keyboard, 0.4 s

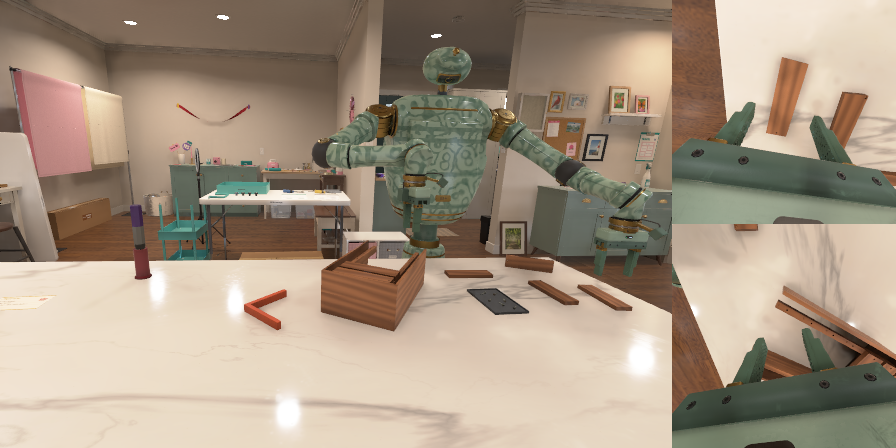R 231 230 988, 0 100 -1, 27 0 -96, 48. L 793 327 903, -1 100 0, -100 -1 -1, 74. Base. Camera 417, 1 23 97, 100 -2 0

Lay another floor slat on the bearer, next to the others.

L> a3 f42 w9 x5
